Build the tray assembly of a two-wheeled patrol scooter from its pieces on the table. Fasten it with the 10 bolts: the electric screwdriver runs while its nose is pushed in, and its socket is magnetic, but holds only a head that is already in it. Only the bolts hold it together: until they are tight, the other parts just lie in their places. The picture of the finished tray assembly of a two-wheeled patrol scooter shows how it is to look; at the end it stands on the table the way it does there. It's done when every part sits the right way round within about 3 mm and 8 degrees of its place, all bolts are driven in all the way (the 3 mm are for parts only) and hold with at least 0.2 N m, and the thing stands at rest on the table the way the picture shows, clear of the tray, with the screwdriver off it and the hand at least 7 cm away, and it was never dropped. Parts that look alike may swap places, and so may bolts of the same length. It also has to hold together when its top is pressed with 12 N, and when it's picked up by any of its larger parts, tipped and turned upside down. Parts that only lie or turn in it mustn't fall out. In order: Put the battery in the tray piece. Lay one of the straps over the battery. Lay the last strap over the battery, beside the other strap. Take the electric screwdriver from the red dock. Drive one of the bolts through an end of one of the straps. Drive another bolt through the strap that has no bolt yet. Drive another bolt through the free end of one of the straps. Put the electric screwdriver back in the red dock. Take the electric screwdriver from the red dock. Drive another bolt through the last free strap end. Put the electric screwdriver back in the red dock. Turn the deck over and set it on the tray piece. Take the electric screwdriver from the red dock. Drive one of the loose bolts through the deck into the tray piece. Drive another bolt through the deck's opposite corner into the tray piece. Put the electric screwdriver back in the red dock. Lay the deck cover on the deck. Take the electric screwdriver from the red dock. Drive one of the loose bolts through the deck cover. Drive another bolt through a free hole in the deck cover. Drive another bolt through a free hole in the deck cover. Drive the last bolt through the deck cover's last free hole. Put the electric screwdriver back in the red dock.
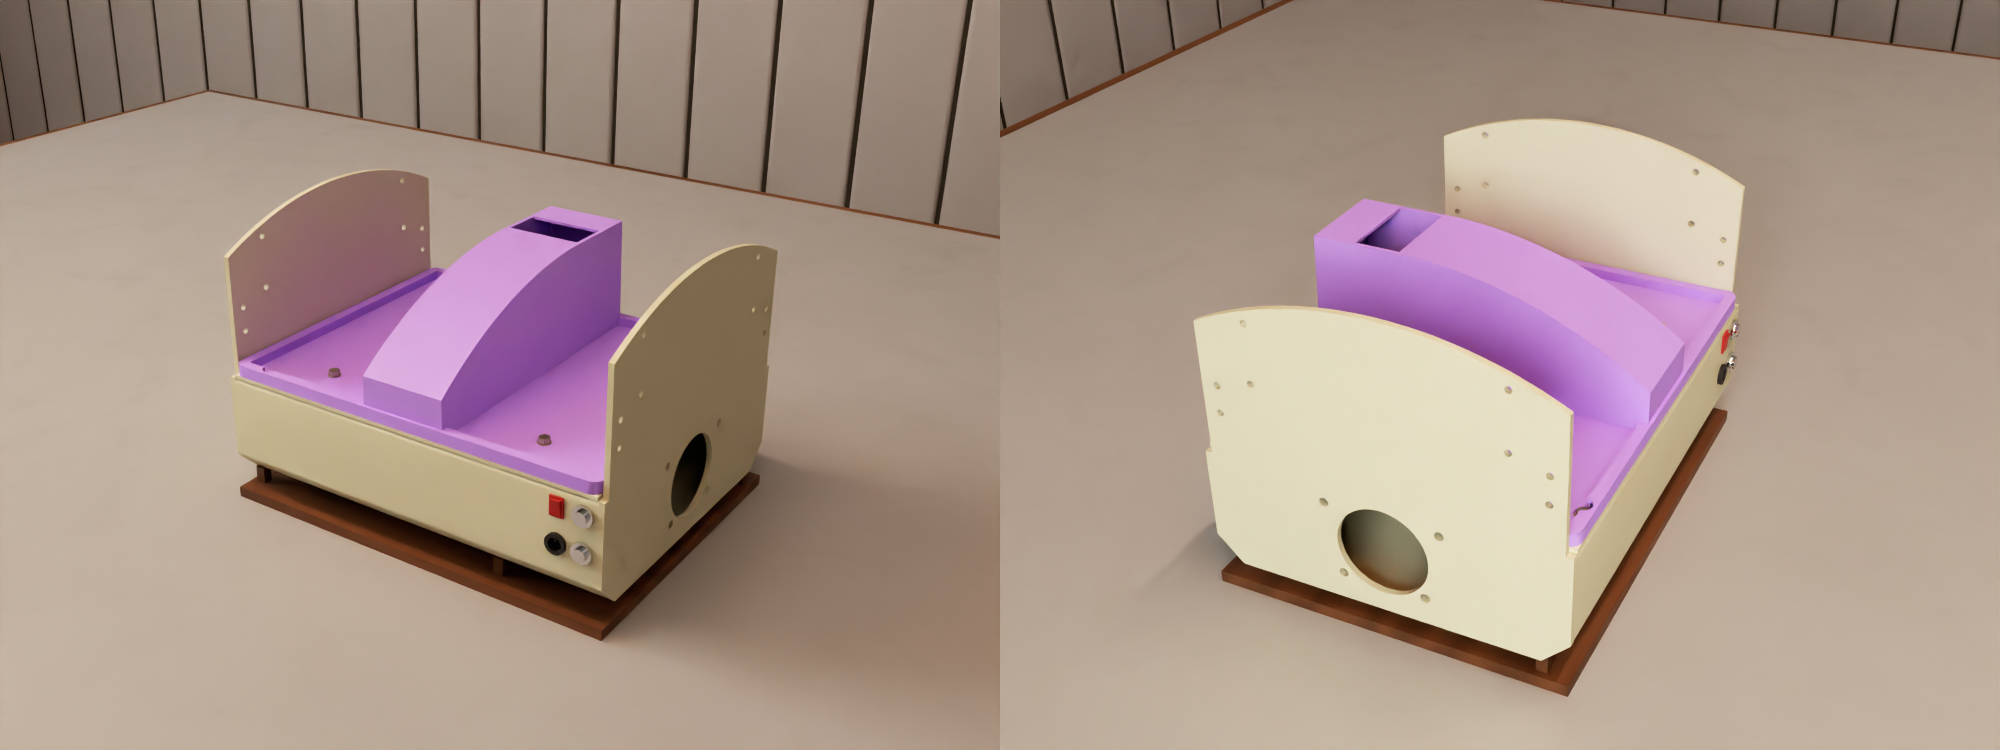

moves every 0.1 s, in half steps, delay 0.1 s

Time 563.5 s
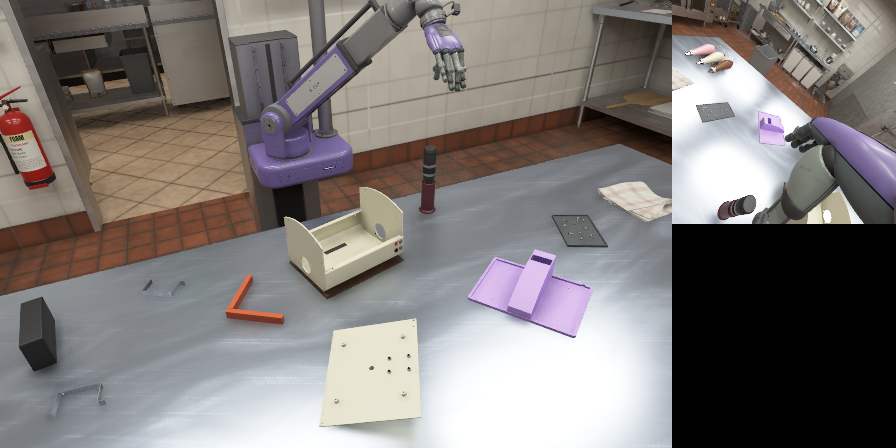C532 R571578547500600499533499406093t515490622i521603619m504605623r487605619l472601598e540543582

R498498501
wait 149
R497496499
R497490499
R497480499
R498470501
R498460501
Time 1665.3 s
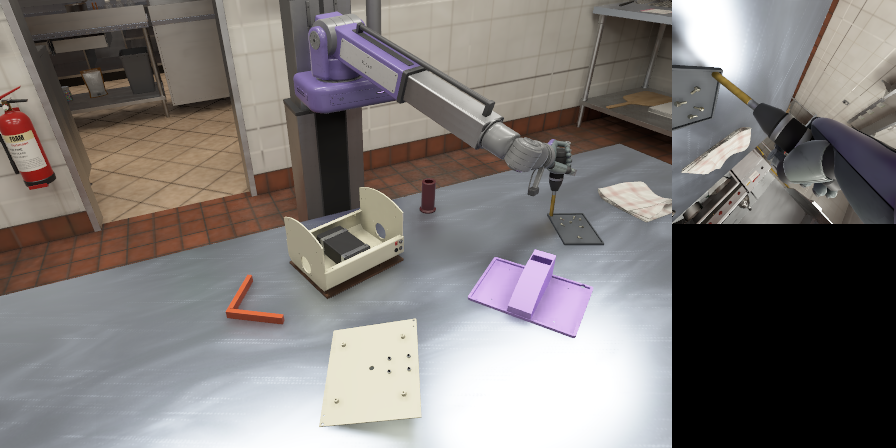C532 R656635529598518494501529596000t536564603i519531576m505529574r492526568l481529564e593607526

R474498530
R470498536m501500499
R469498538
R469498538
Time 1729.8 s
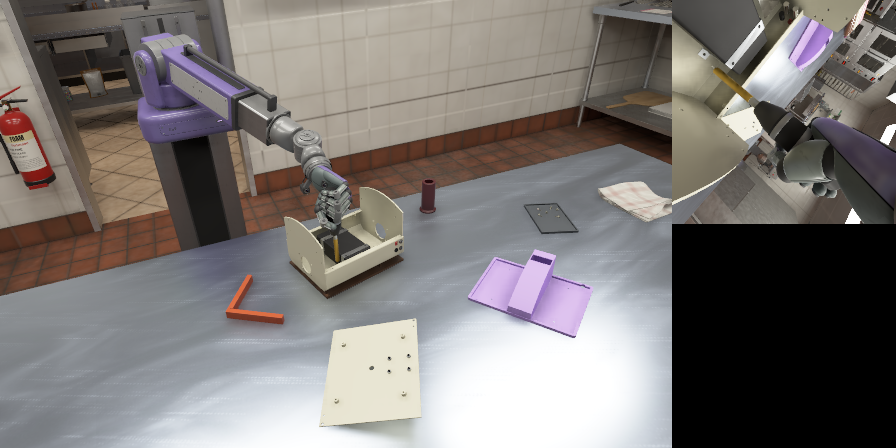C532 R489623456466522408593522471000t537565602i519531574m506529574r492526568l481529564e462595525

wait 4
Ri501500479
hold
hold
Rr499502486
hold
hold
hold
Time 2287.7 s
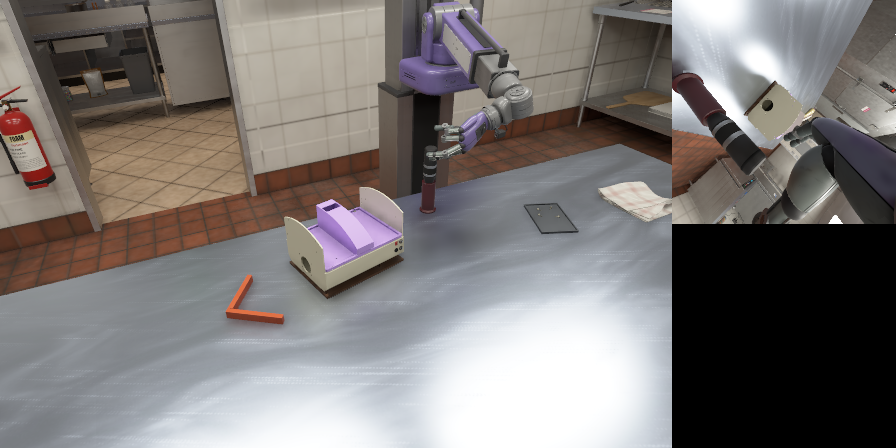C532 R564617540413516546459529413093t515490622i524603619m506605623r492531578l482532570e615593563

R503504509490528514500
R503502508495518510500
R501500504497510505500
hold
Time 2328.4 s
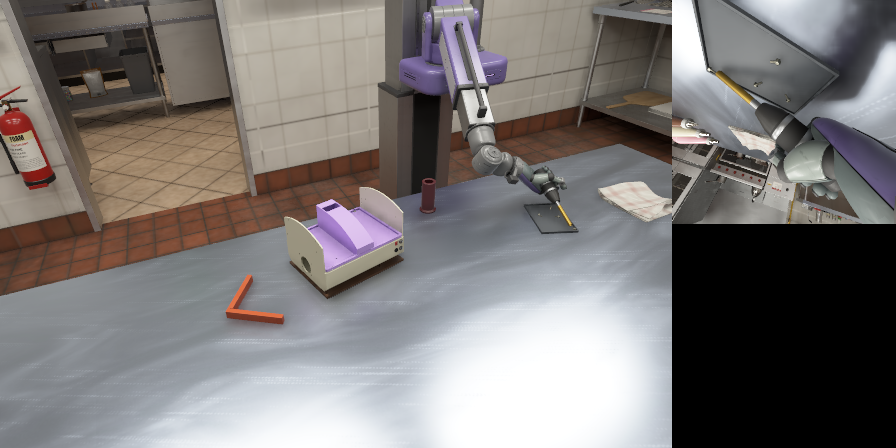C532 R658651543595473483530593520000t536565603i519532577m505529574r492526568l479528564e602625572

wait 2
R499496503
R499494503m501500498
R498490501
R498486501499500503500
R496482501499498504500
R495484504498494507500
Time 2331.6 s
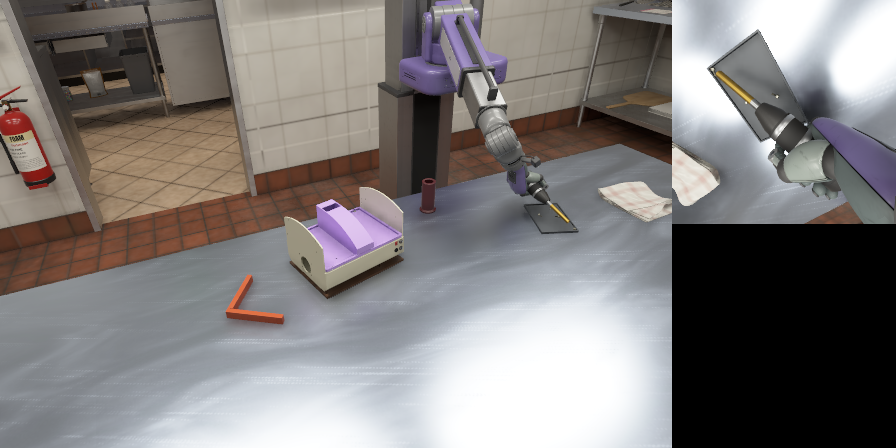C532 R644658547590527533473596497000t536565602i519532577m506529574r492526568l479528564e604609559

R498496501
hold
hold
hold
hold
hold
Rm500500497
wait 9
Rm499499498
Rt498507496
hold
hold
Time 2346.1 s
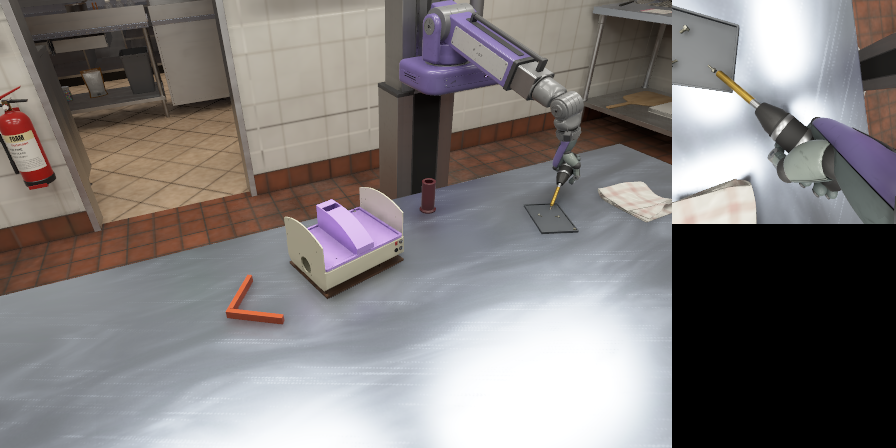C532 R678663560567565464452575546000t536565603i519532576m505528574r491526568l480528564e649601590

R491500492l504502495
R490500491t498508494
R489498487
R485496482
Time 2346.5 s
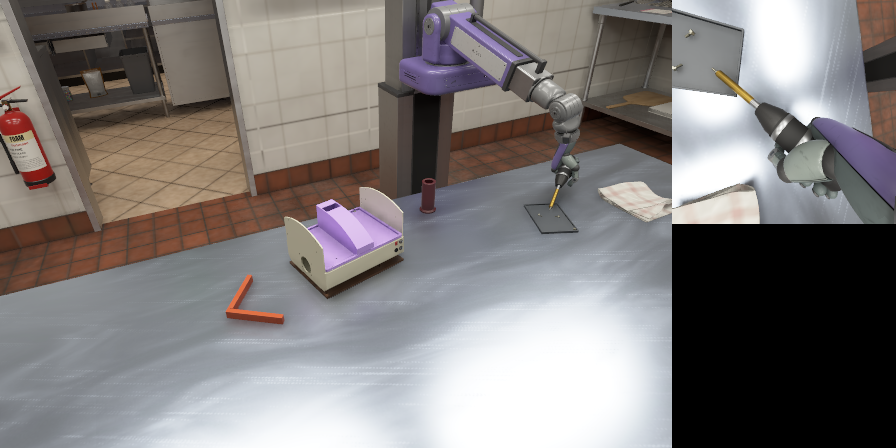C532 R676663558567565464452575545000t536565602i519532576m505529574r491526568l480529564e648601588

R482496477
R481498475
R481498475l504501495
R481496475t498507496
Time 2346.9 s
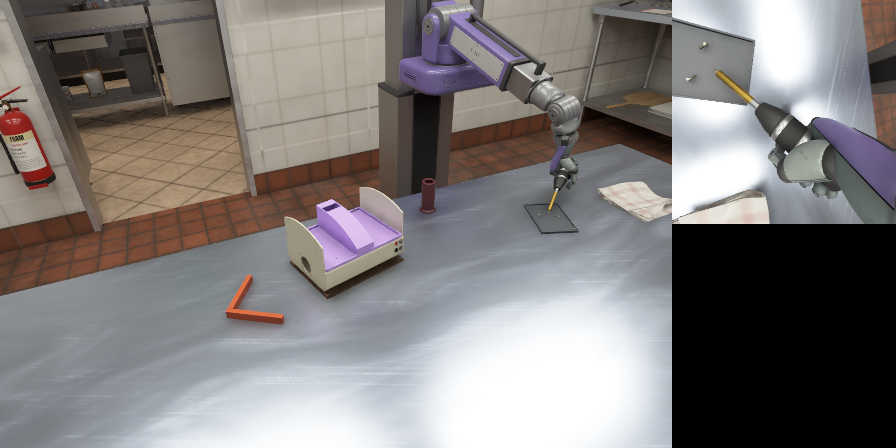C532 R673663554567565464452575545000t536566601i519532576m505529574r491526568l480529564e645601583

R479496475
R478498474m501501498
R481498475r501503485
R481498475
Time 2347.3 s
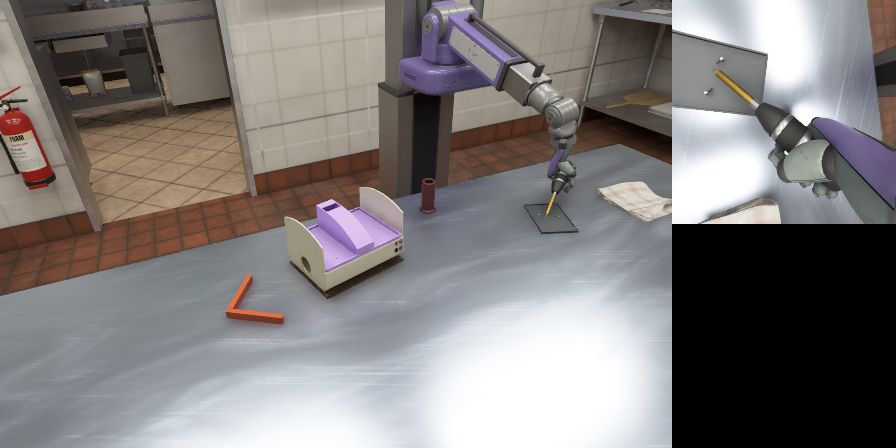C532 R669663548567565464452575545000t536566602i519532576m506529574r491526568l480528564e642602579

R481496475
R481496475
R479498475r500503485
R479498475t497507496m500500497
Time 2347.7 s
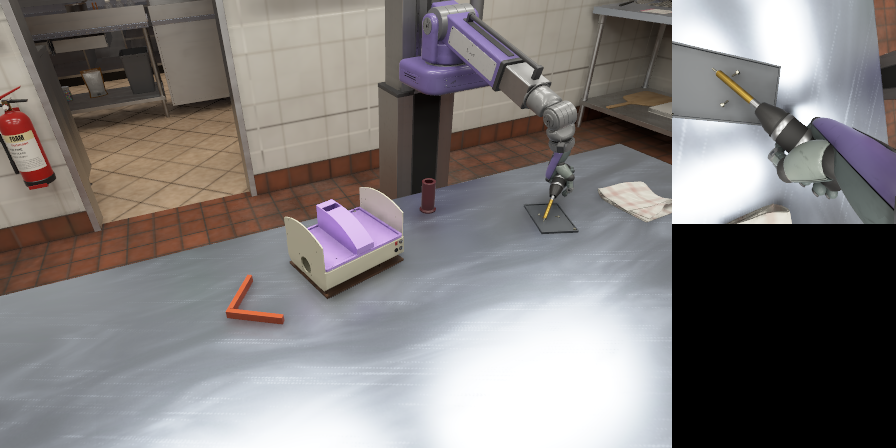C532 R666663543567565464452575545000t536566602i519532576m506529574r492526568l480528564e639602574

R479498475
R479496482500498500500m499500497
R477496493500492500500
R477496506500484500500t498506496
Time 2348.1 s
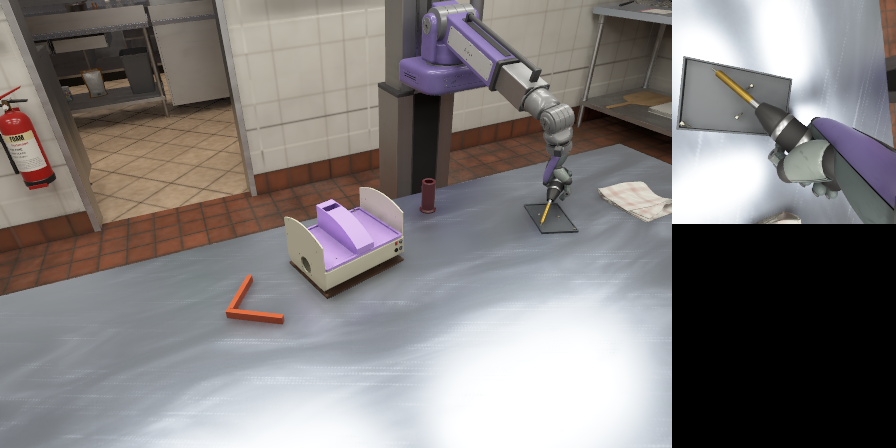C532 R662663539567565465451575545000t536565602i519532576m505529574r492526568l480528564e636602570

R475498515500478500500
R473498520500476500500
R472498518501476502500
R472498516503476501500
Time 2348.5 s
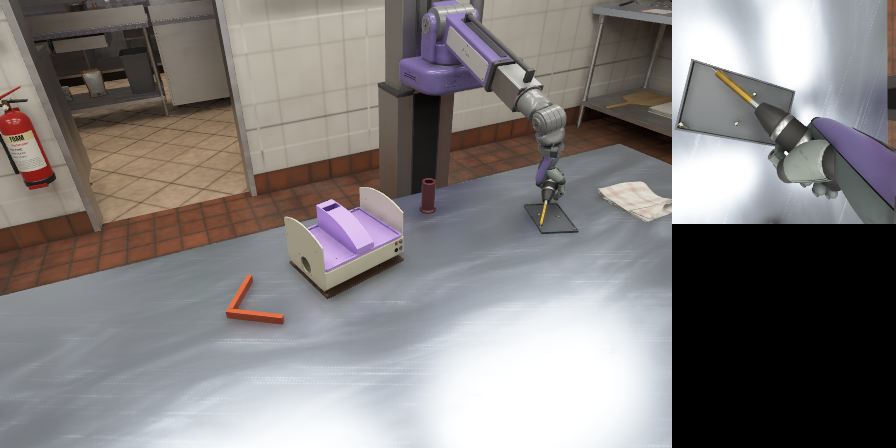C532 R657663542572565475445575537000t536565602i519532576m505529574r492526568l480528564e631602571

R471496514503476501500
R472496510500478500500m501499498
R478498499500484500500
R484500491500490500500
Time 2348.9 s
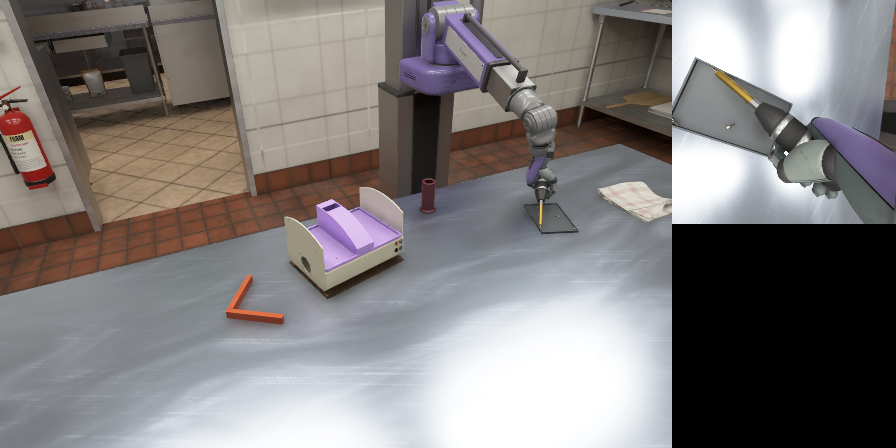C532 R653663545575565486440575529000t536565602i519532576m505529574r492526568l480528564e627602571

R490498484t498507496r499503485
R494498487m500500497
Rl504500495
Rr500503485
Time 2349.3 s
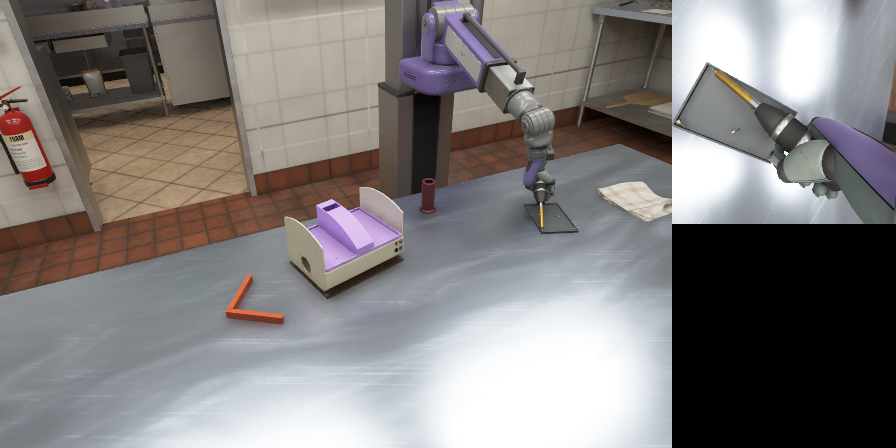C532 R651663542575565490439575526000t536565602i519531576m506529574r491526568l480528564e626602567

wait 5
Rl504501496
R498498501
R497498497
R498498494r501503485
R498496494
Rt498508495
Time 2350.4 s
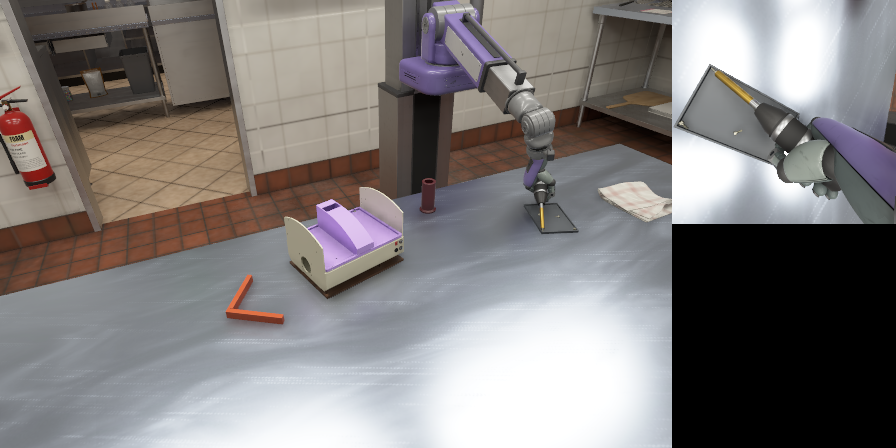C532 R651663541575565490439575525000t536565602i519531576m506529574r492526568l480528564e626602567

hold
Rl504502496
hold
Rm499501498
hold
Rr500503485
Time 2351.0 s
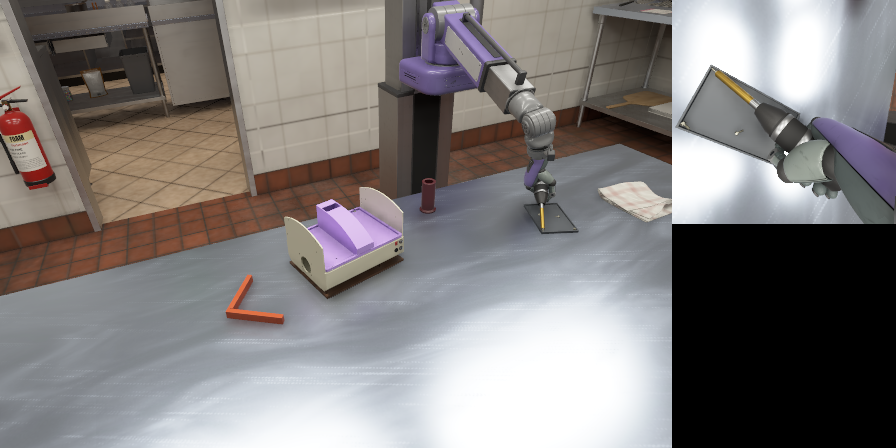C532 R651663541575565490439575526000t536565602i519531576m505529574r492526568l480528564e626602566

hold
hold
Rm501500497l504501495
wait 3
R496498501501498504500
R496500501503496509500
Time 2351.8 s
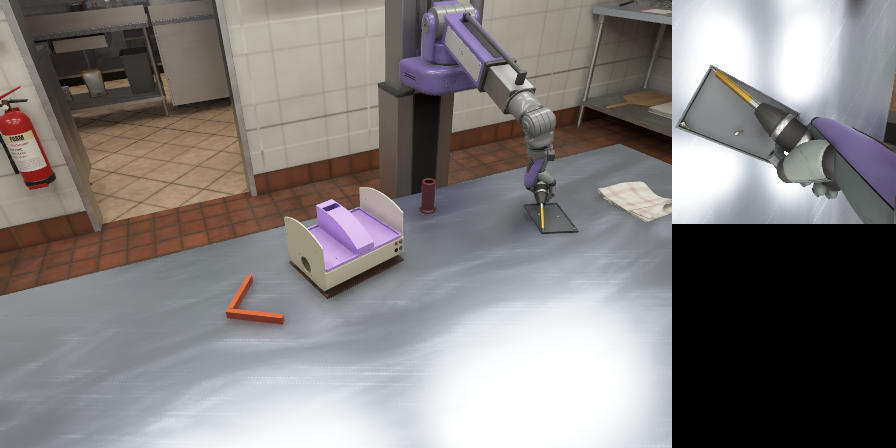C532 R651663541575566490438574526000t536565602i519531576m506529574r492526568l480528564e626602566

R494500502505494513500m500499498
R492502503503494516500
R491502503505490520500
R491504503506488525500t499509495
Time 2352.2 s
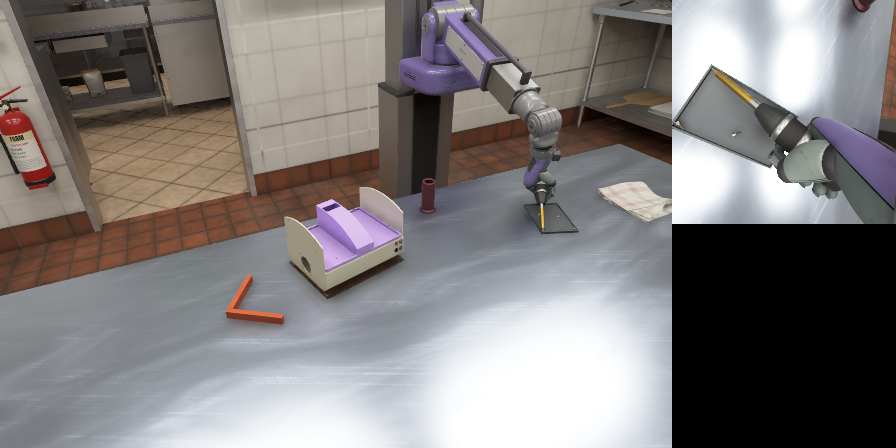C532 R650664542568573496430567524000t536565602i519531576m506529574r492526568l480528564e630601565

R489504504508486529500
R487504505508486531500m500500497
R486502503509484533500
R486502503509484533500
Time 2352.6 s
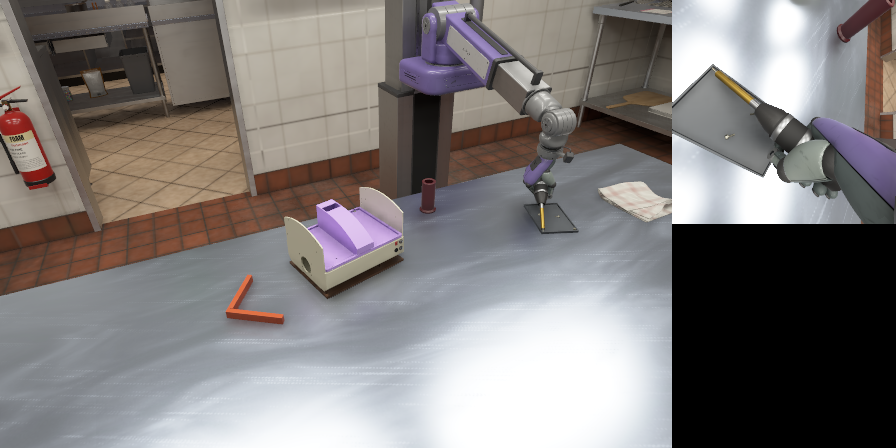C532 R647666543552585507415550519000t537565603i519531576m506529574r492526568l480528564e638602562

R486502503508486531500
R486502503508486531500
R484500503508484531500
R484500503508484531500t497509494
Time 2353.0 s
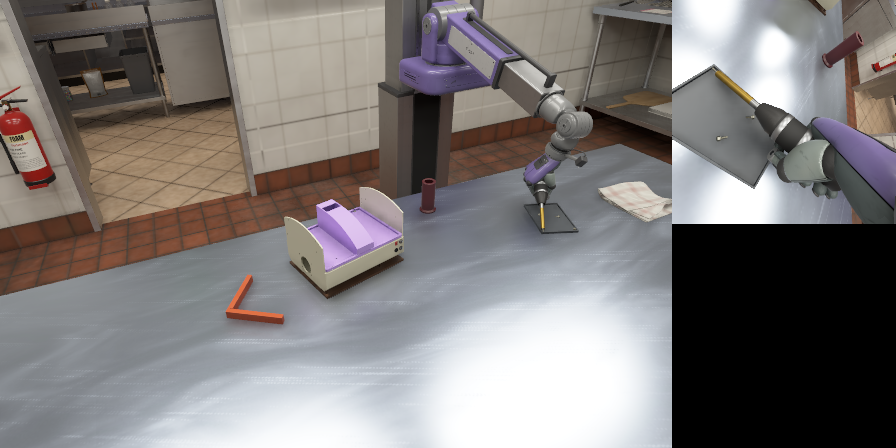C532 R644667545532593516405530511000t537565603i519531576m505529574r492526568l480528564e646604560

R484500503508484531500
R486498503508486531500
R488498502506488525500
hold
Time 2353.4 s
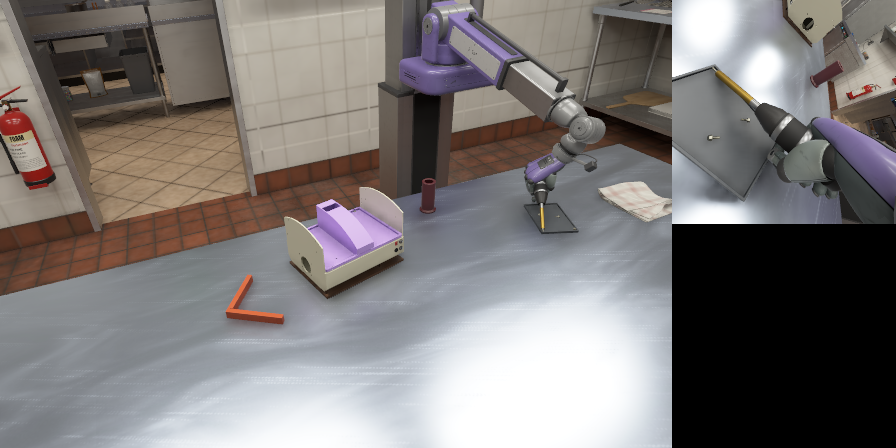C532 R641667546511597523401511503000t536565602i519531576m505529574r492526568l480528564e653607559

R496498499502498506500
hold
Rl504500495
hold
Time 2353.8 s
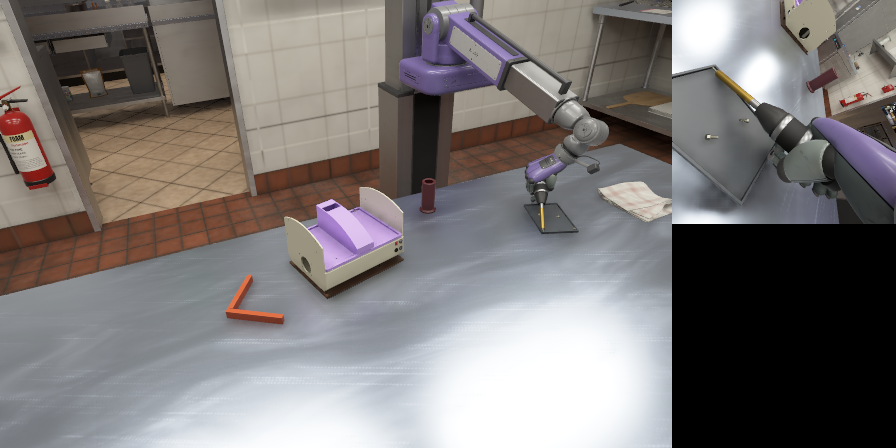C532 R641667546508597524400508501000t536565602i519531576m505529574r492526568l480528564e654608559

hold
Rr499502485
Rm500501498l504501496
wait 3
R499496503t498508494r500503485
R499496504
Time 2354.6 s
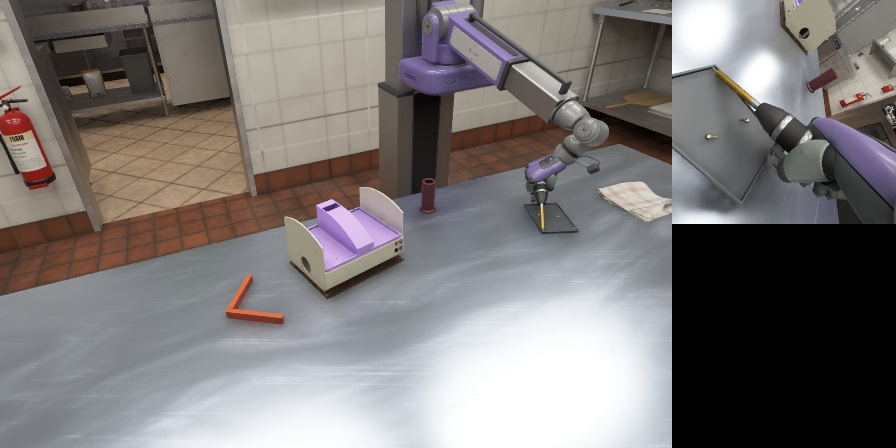C532 R641667546508597524400508501000t536565602i519531576m505529574r491526568l480528564e654608560

R499494511
R501494515m500500498l504502496
R501494515r500503485
R501494510t497507496
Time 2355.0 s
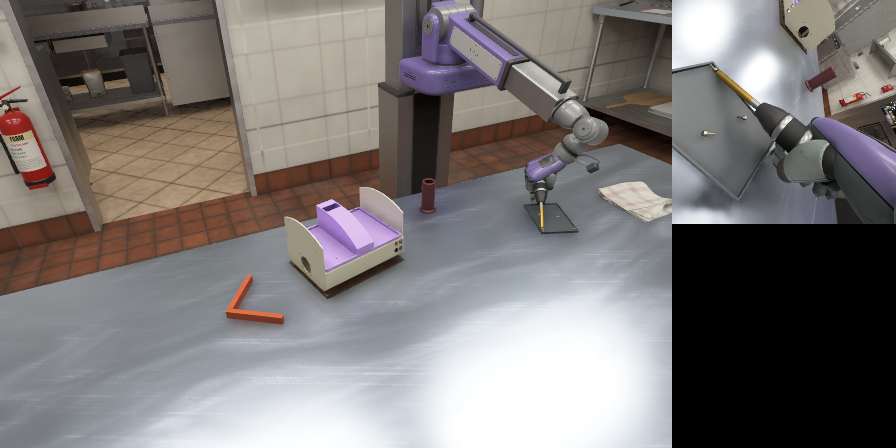C532 R641667548508597524400508502000t536566601i519531576m505529574r491526568l480528564e654608561

hold
R499496503497500499500
hold
Rt498507496m500499497r501503485
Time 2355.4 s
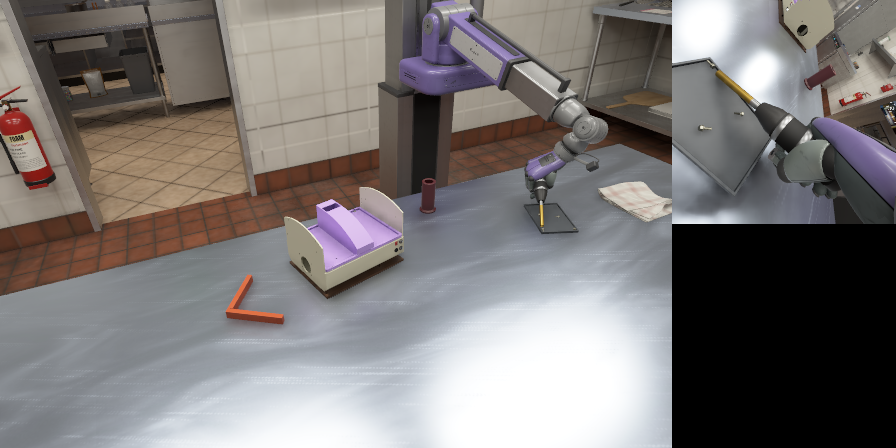C532 R641667549509597524400508502000t536566601i519531576m505529574r491526568l480528565e654607562

hold
hold
hold
hold
Rt498507496l504501495
Rr500502485
hold
hold
hold
hold
hold
Rt498506496m501500498
hold
hold
hold
Rm500500498
hold
Rr500502485
Rt498507496
Rm499500498
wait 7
Rm501501498
Rr499503485
hold
hold
hold
Rm500500497
Rr500503485
hold
hold
hold
hold
hold
Rm500499497
hold
Rr501503486
hold
hold
hold
hold
hold
Rt497508495r500502485
hold
Rm499500498
hold
hold
hold
Rl504500495
Rt498508495m501500498
hold
hold
Rl504501495
R498494501
R498490501
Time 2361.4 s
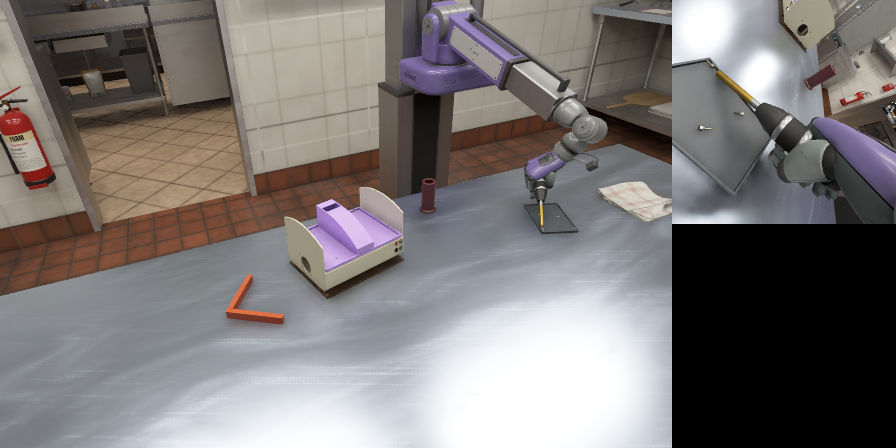C532 R641667549509597524400509502000t536565602i519531576m506529574r492526568l480528564e654607562

R498484501r500503485
R500480500499500498500
R500480500498502494500l504502496
R503482501497506491500
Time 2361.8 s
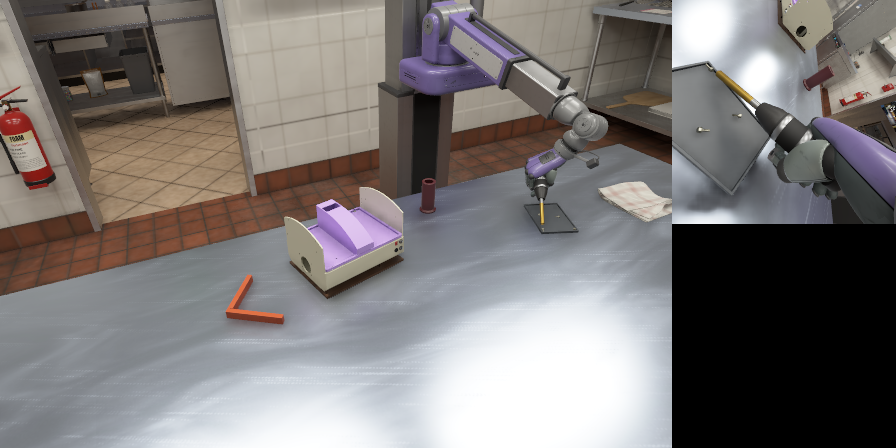C532 R642664549510597524400509502000t536565602i519531576m506529574r492526568l480528564e654604562

R504484501495508487500
R506488498495508485500r499502485
R504490499494508483500
R504492499494508483500
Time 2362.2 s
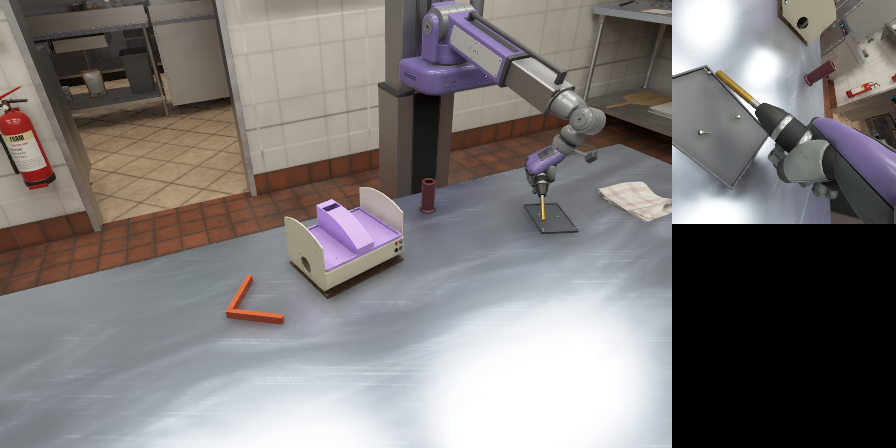C532 R643662548520596521402519506000t536565602i519531576m506529574r491526568l480528564e650601563

R504494499494510483500l504501495
R504496499494510483500m500500497
R504496501494508483500r500503485
R504494501494508483500
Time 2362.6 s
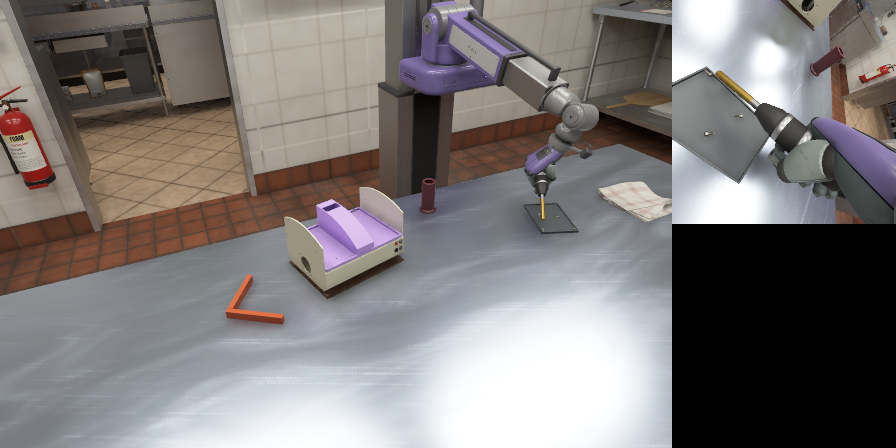C532 R645661548532593516405530512000t536565602i519531576m506529574r491526568l480528564e646599563

R504494499494508483500
R503494497494510483500i501499476
R504494499496510482500
R504494499496508482500
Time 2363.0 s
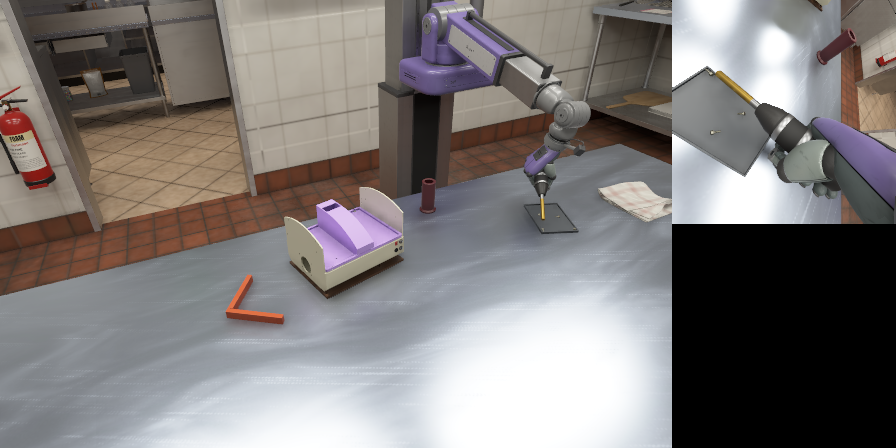C532 R646661547544589511411542516000t536565602i519531576m506529574r491526568l480528564e641598564

R504494499494508481500r501503485
R504492499493510479500
R506490498493516473500i500499476
R507488496490520465500
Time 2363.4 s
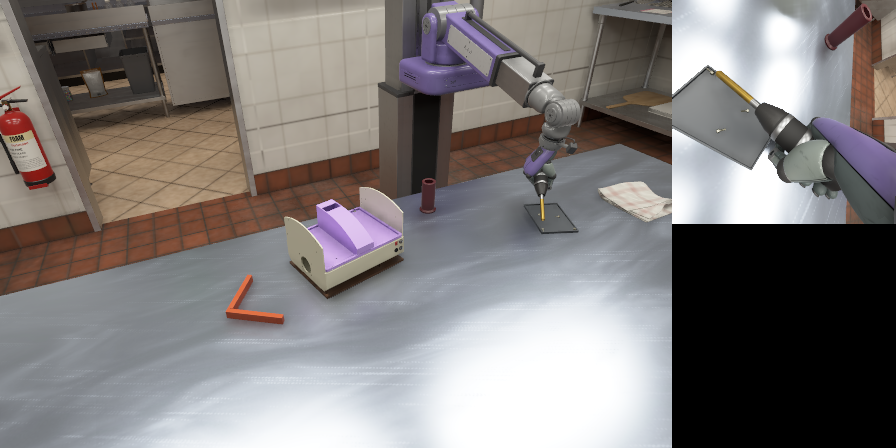C532 R648660546556582504419555520000t536565602i519531576m506529574r492526568l480528564e635597566

R508486493487522456500
R510482492485526450500
R508480493486528446500
R506480494486528446500r500502485
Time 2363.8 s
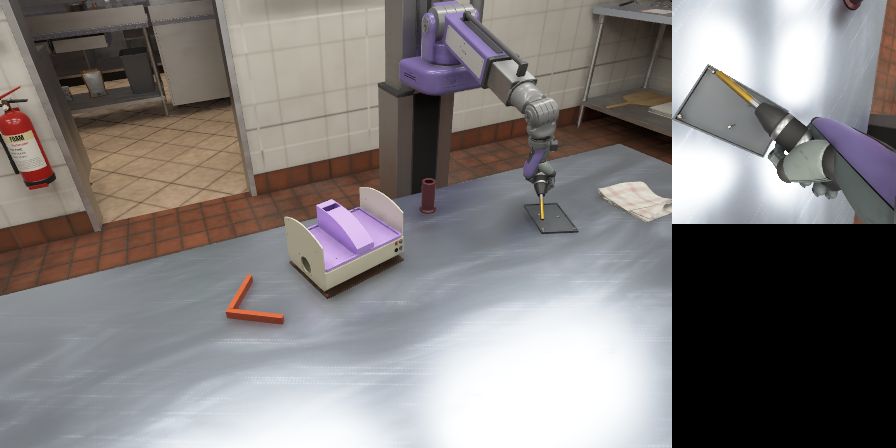C532 R651657544578561487443578526000t536566602i519531576m506529574r492526568l480528564e622598572

R504484492486526452500
R502490493488522460500
R499496496492514471500
R497502499494508483500
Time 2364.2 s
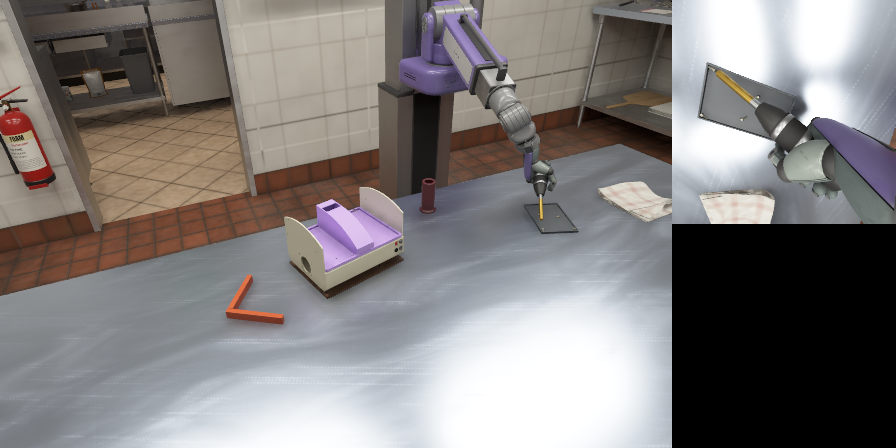C532 R653654542589533470475593526000t536566602i519531576m506529574r492526568l480528564e613603577

R498500501497504492500t498507496m499500498
Ri499499476
R499498503
hold
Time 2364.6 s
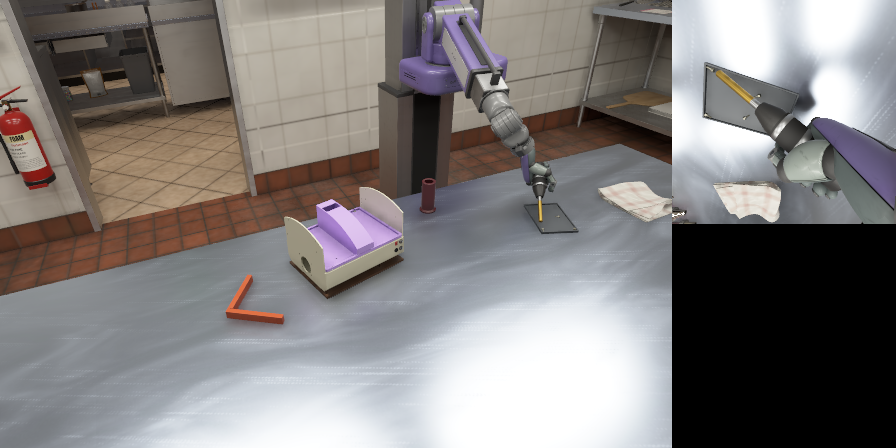C532 R653654542590527467481595525000t536565602i519531576m505529574r492526568l480528564e612605578

hold
Ri500499476m501500498
Rr499503486
hold
hold
hold
hold
hold
Rr500502486
hold
hold
hold
Rt498507496i501499476
hold
hold
Rr501503486
Ri500499476
hold
hold
hold
hold
hold
Rr500502486
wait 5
Ri499499476r499502486
Rm499500498
Rl504502495
Ri500499476
Rm500500498
hold
Rr500502486
hold
Rm501500498
Rt497507495
hold
Rr501502486
Rl504501496
hold
Rt498506497
hold
hold
hold
hold
Rr500502486
Ri501499476
hold
hold
Rm499500498
Ri500499476
Rt497506496
Rl504500495
hold
hold
R498498501m501500498
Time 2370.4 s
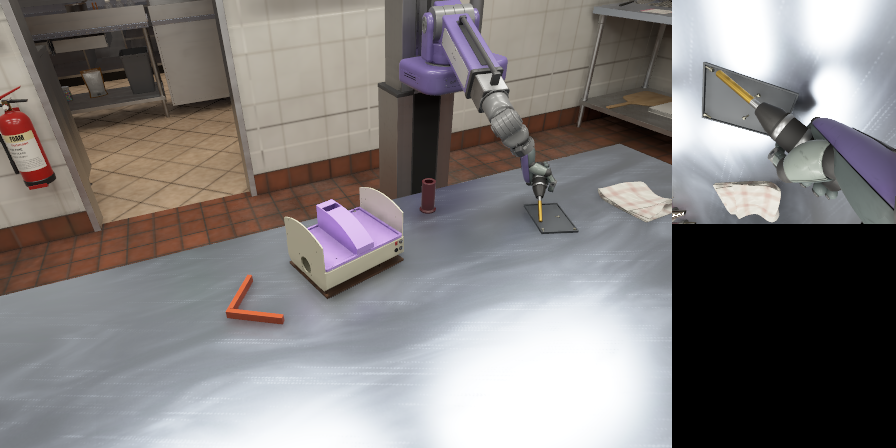C532 R653654542590527467481595525000t536566601i519531576m505529574r492526568l480528564e612605578

R494502500501496502500t498505497
R491504499501490502500
R489504498500488500500l504501496
R489506498498490501500
R491506499498490501500r499502486
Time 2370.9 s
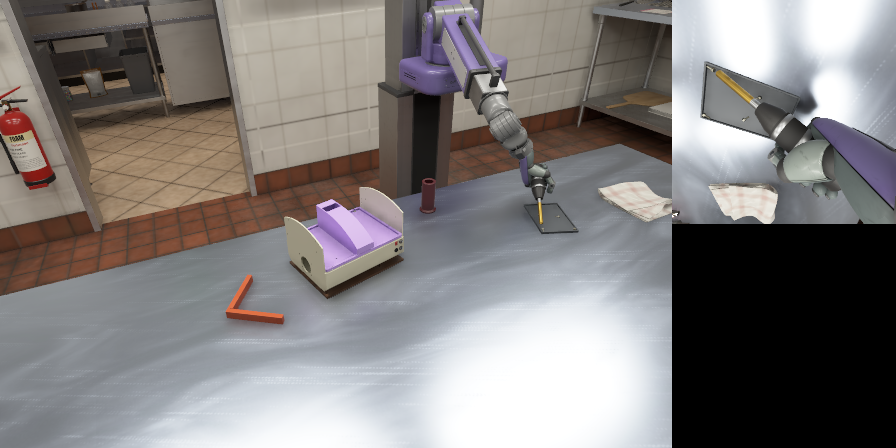C532 R652655542592527472480595525000t536565601i519531576m506529574r492526568l480528564e610606576

R493506498501492502500
R495506497
R497504497l504502496
R498502494i500499476
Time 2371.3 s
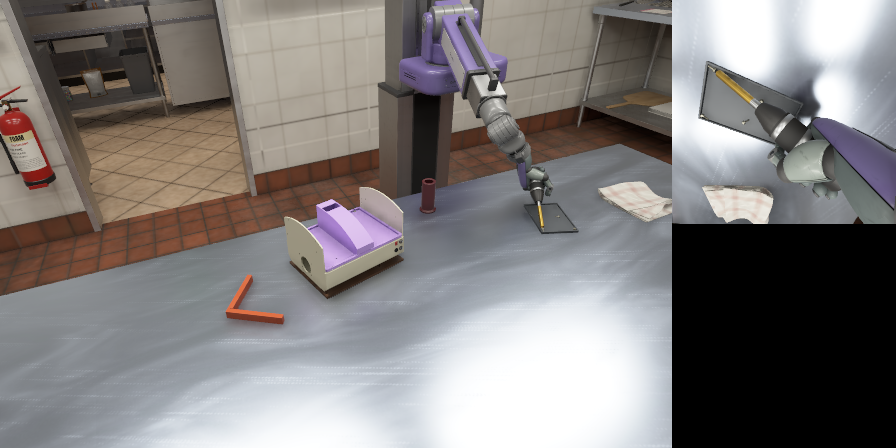C532 R650657541593527477478595524000t536565601i519531576m506529574r491526568l480528564e609608573

R497500492t498506497r500502486
R497498492
hold
hold
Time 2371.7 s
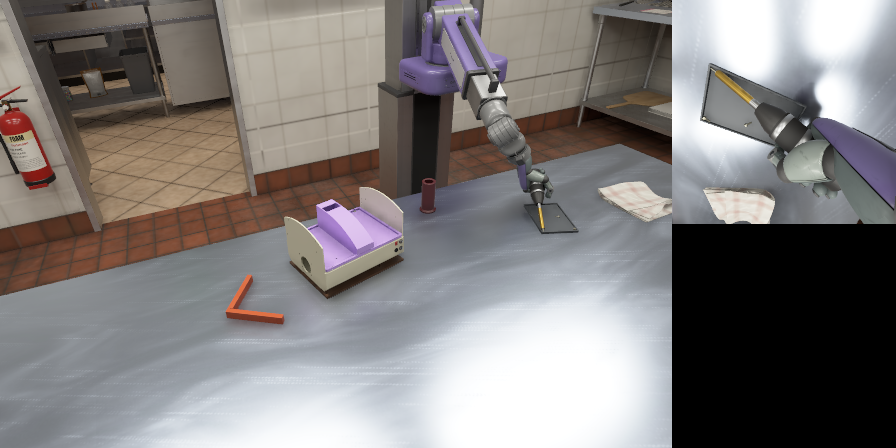C532 R650657540593527477478595524000t536565602i519531576m506529574r491526568l480528564e609608572

R498498501m499500498
hold
Rr501502486
Rm500500498
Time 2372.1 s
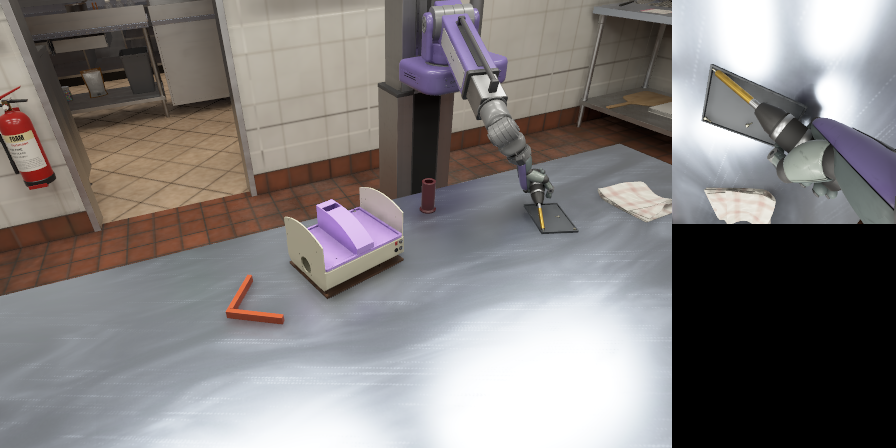C532 R650657539593528477478595523000t536565602i519531576m505529574r492526568l480529564e609608572

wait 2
Rl504501495
hold
Rm501500498
hold
Rt498507496
R498498501501498504500
R498500501501496510500r500502486
R496502501503494514500
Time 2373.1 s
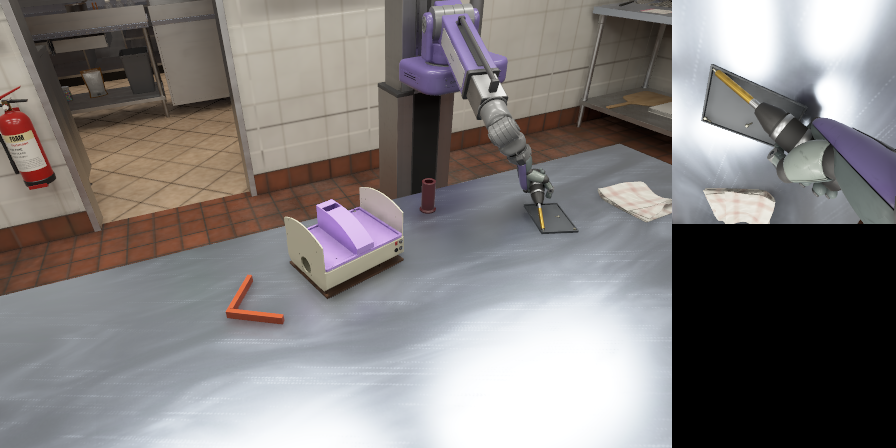C532 R650658539593530478475594523000t536565602i519531576m506529574r492526568l480528564e610607571

R497504503503492516500
R497506503503488522500m500500498
R495508504503486528500
R492508503504486530500
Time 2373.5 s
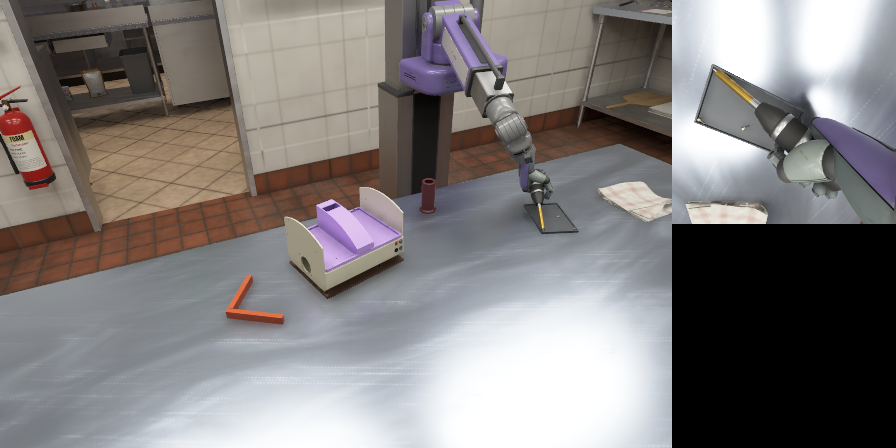C532 R649660541589543485460589523000t536565602i519531576m506529574r492526568l480528564e614605569

R492508503505484532500
R492508503505484532500
R492508501505484532500
R490508501505482532500
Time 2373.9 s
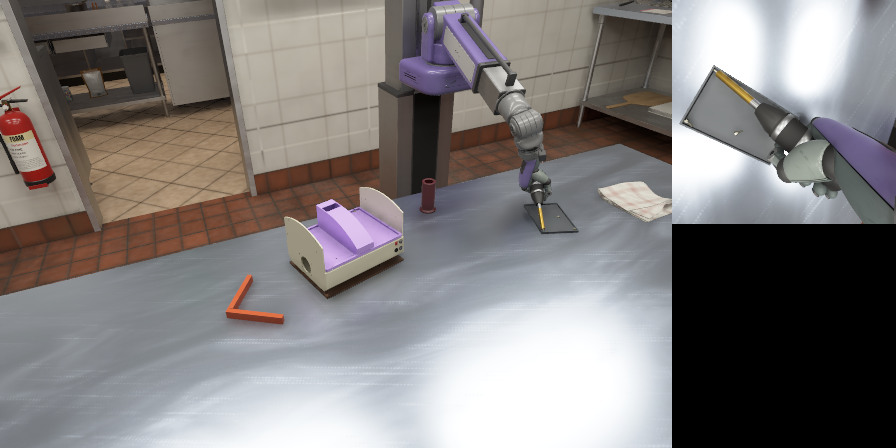C532 R648662542579561495441578520000t536565602i519531576m506529574r492526568l480528564e621602566

R490506501505482532500
R491506503505482532500
R488506502505484532500
R488506502505482534500m499500498
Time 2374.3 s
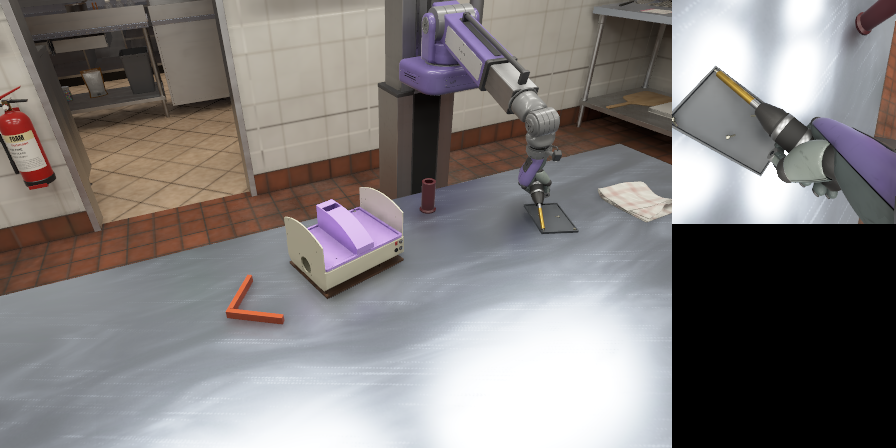C532 R646664543564577506424563515000t536565602i519531576m506529574r492526568l480528564e629601564

R488504502505482532500
R488504502505484532500
R485504501505484532500t497507495
R487502500505482532500
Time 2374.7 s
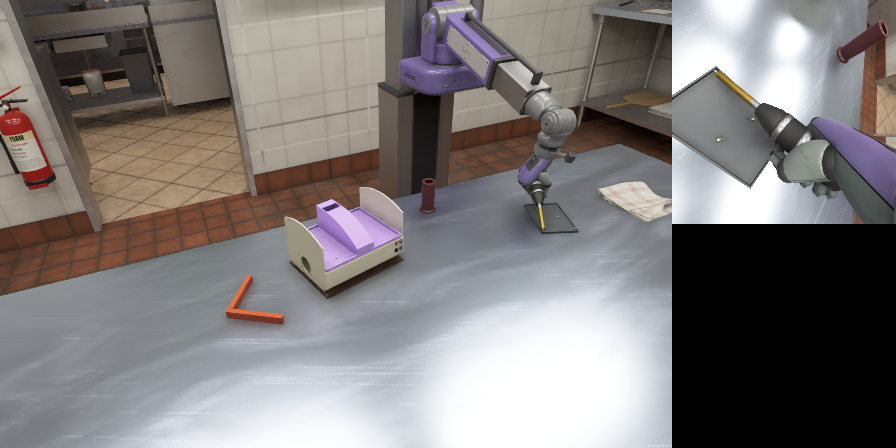C532 R643666544545588514411544508000t536565602i519531576m505529574r492526568l480528564e638602562

R485502501505482532500m501500498
R486500503505482532500
R485500501505484532500
R490500501504488524500
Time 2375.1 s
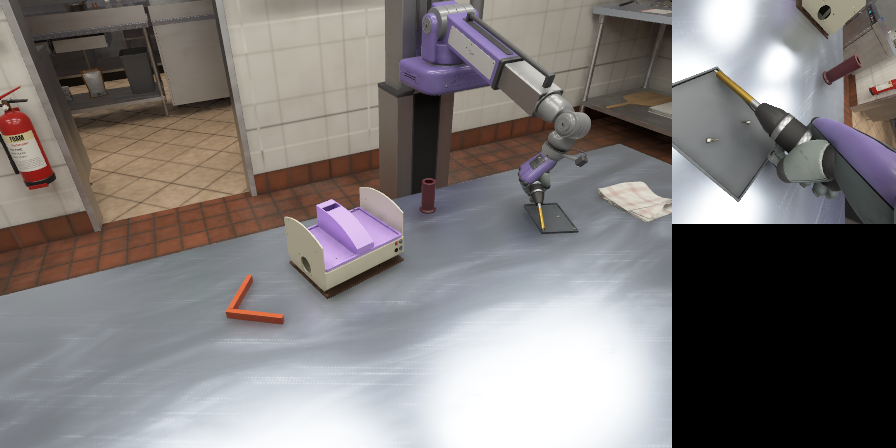C532 R639667546523595521403524498000t536566601i519531576m506529574r492526568l480528564e646604562

hold
hold
R499498498501498502500l504501496
hold
